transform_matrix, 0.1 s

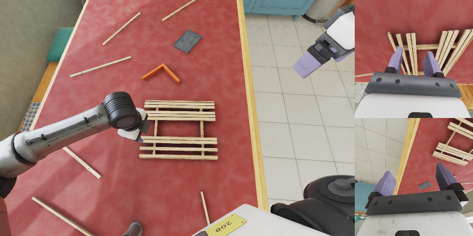R 289 -427 360, 0 0 -100, 0 100 0, 94. L 408 26 105, -6 -4 -100, 74 -68 -2, 50. Base. Head -26 69. Camera 210 -25 638, 32 -16 -93, -44 -90 0
right matrix: -1.000 0.000 -0.001 0.289 0.000 1.000 0.002 -0.427 0.001 0.002 -1.000 0.360; gripper: 0.094
left matrix: 0.675 0.735 -0.058 0.408 0.734 -0.678 -0.040 0.026 -0.069 -0.015 -0.998 0.105; gripper: 0.050
base: 0.000 0.000 0.000
head: -0.459 1.200

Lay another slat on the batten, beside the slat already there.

right matrix: -1.000 0.000 -0.002 0.289 0.000 1.000 0.001 -0.427 0.002 0.001 -1.000 0.360
left matrix: 0.718 0.692 -0.072 0.413 0.691 -0.721 -0.040 0.079 -0.080 -0.021 -0.997 0.107
